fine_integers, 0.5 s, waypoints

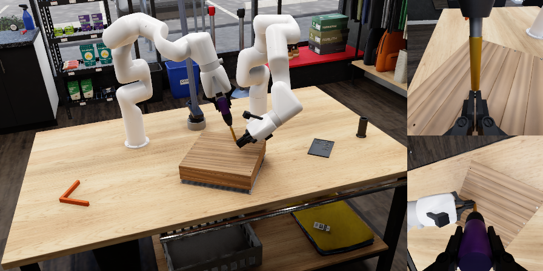R 474 9 336, 13 24 -96, -18 -95 -26, 36. L 484 84 154, -8 -84 -53, -100 9 0, 2. Camera 1753 -376 946, -85 20 -49, 26 96 -6
47442,916,33624,-28682,2779,-1498,3632,48429,8399,15358,15207,-16704,8371,195

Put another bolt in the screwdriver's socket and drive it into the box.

47442,868,33876,-28688,2793,-1361,0,48408,8319,15590,15241,-16697,8364,45
